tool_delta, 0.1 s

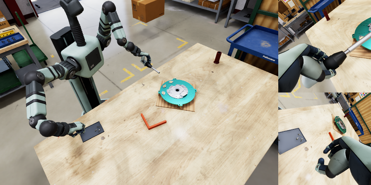R -374 788 475, 0 100 0, 71 0 70, 7, tips 14 25 91, 15 54 92, 6 36 62, -8 34 55. L 6 817 1094, 20 95 -25, -80 1 -60, 28, tips 13 -18 105, 18 -59 105, 3 -58 105, -11 -57 102. Base. Camera 983, -5 72 69, 100 7 0

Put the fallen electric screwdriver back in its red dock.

R500500500t500500500i500501500m500500499r500500500 L506500482500500500485t502470489i499518495m500509497r500504499 B500500500
